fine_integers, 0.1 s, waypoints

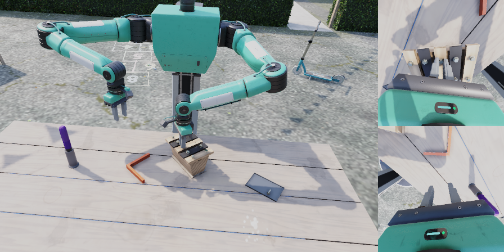R 483 -251 1010, 0 0 -100, 87 -50 0, 37. L 515 30 902, 0 0 -100, -92 -40 0, 10. Base. Camera 1412 95 1659, -81 -4 -59, -7 100 4
48324,-25062,101033,-27157,-15746,3,3712,51497,3016,90159,-26293,17194,17,1041,0,0,0

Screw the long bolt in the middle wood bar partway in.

48317,-25018,101051,-27167,-15750,9,3712,51489,3010,90357,-26360,17045,64,727,-6,16,-1
